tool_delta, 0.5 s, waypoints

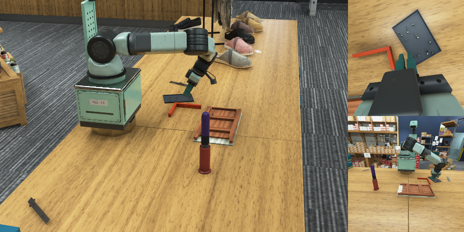R 51 848 2066, -44 89 12, 27 0 96, 10. Camera 901, -1 43 90, 100 1 0

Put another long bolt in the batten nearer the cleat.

R546540525533536456500
